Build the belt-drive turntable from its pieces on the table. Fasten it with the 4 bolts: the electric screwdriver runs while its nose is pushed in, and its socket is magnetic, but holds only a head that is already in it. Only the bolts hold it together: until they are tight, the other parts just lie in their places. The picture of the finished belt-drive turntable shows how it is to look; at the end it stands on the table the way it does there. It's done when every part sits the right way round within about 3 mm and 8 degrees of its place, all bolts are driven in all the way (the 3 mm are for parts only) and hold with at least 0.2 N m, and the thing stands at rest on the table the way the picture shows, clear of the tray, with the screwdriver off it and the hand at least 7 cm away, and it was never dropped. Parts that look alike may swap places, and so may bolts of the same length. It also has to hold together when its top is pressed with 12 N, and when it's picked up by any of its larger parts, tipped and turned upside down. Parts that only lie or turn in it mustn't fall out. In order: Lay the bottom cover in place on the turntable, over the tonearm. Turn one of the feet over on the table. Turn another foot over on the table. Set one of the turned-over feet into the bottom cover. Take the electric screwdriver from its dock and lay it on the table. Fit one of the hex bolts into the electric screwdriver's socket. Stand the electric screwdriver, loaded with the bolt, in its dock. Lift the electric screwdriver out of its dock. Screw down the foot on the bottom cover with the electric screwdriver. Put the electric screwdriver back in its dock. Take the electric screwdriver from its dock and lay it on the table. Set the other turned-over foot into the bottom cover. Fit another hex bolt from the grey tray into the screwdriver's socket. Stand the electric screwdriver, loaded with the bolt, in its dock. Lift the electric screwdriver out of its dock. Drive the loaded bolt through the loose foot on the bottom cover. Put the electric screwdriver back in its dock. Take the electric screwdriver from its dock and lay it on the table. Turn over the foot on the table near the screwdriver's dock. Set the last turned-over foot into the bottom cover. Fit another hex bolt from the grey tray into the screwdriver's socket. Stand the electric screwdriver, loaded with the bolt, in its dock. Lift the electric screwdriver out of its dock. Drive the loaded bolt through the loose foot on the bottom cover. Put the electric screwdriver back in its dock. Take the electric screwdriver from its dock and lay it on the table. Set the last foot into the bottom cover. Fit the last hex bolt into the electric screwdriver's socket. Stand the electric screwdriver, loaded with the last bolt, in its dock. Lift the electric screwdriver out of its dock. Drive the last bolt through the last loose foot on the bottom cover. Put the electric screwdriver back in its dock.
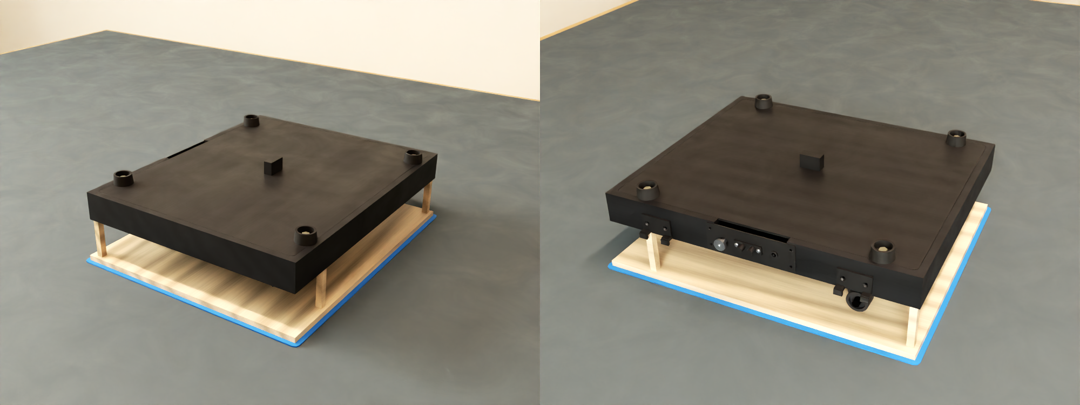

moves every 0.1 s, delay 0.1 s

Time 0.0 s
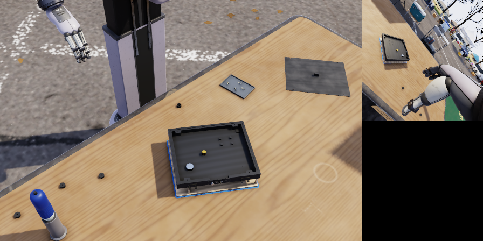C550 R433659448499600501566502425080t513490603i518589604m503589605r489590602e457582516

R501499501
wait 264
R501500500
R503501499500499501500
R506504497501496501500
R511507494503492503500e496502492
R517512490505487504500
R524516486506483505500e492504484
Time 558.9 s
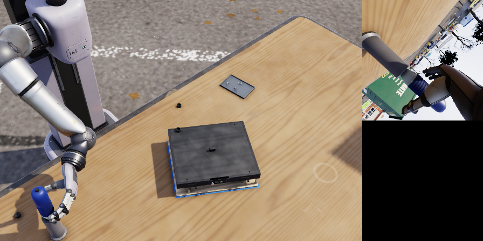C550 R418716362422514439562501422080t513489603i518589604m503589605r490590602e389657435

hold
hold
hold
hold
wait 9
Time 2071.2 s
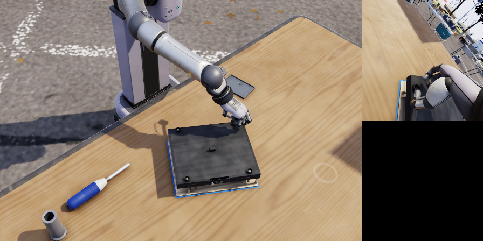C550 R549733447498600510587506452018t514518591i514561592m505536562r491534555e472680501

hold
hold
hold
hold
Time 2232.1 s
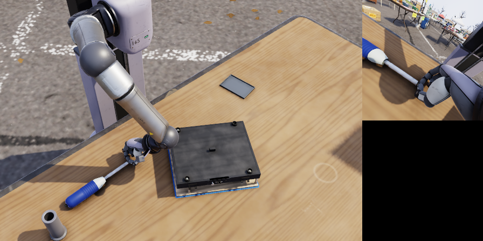C550 R463752419473593474433501574000t515533590i516544592m506537556r491535550e450656432

R499499502
hold
R499499502
R499499502
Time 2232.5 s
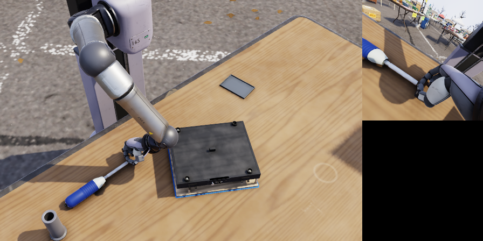C550 R463752419473593474433501574000t515533590i516544592m506537556r491535550e450656432

R498499502
R499499502
R499500502
R499500502
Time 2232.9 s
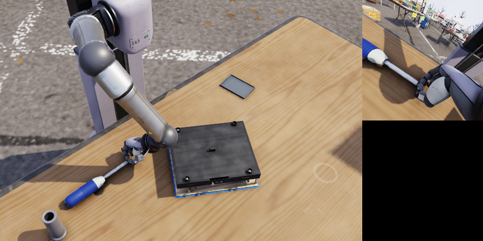C550 R462752419473593474433501574000t515533590i516544592m506537556r491535550e450655432

hold
R499499502
Ri501497498
hold
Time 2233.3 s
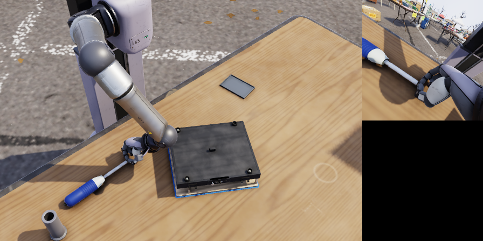C550 R462752420473593474432501574000t515533590i516544592m506537556r491535550e450655432

hold
hold
hold
hold
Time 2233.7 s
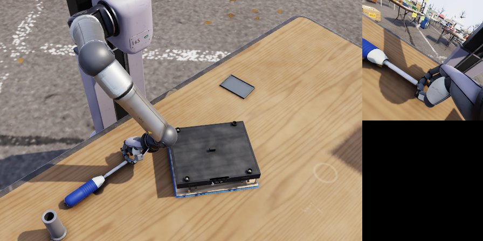C550 R462752420473593474433501574000t515533590i517544592m506537556r491535550e450655432

hold
Re514493507
hold
hold
hold
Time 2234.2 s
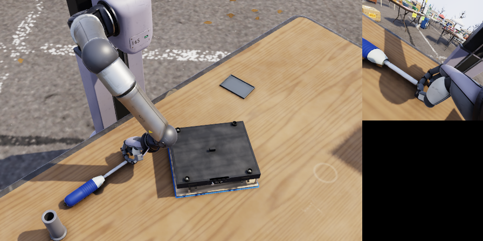C550 R462752420473593474433501574000t515533590i517544592m506537556r491535550e453653433

hold
Rt501503499
hold
hold
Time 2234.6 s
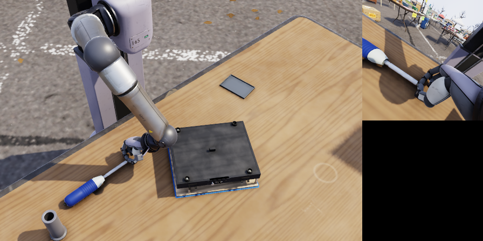C550 R462752420473593474433501574000t515533590i517544592m506537556r491535550e453653434

hold
hold
hold
hold
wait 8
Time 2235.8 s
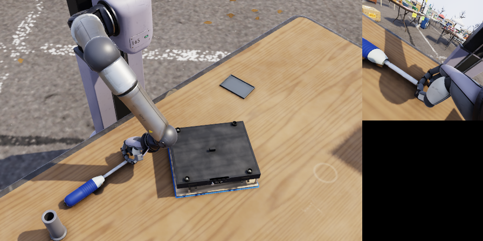C550 R462752420473593474433501574000t515533591i517544592m506537556r491535550e453653434

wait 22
Rt501503498
hold
hold
hold
hold
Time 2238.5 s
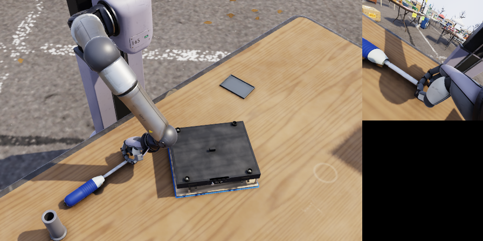C550 R462752420473593474433501574000t515533590i517544592m506537556r491535550e453653434

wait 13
R499500502
hold
hold
R499499502
R499499502
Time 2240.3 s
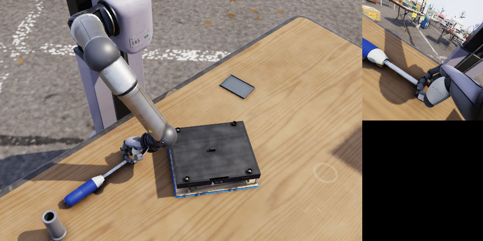C550 R462752420473593474433501574000t515533590i517544592m506537556r491535550e453653434

R499499502
R499499502
R499499502
R498499502
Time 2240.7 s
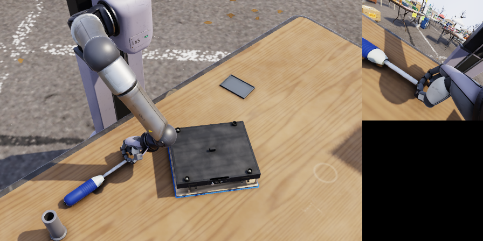C550 R461752420473593474433501574000t515533590i517544592m506537556r491535550e453653434

hold
R499499502
hold
R499500502
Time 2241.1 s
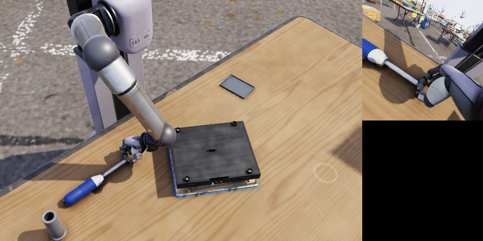C550 R461752421473593474432501574000t515533590i517544592m506537556r491535550e453653434

hold
hold
R500499501
hold
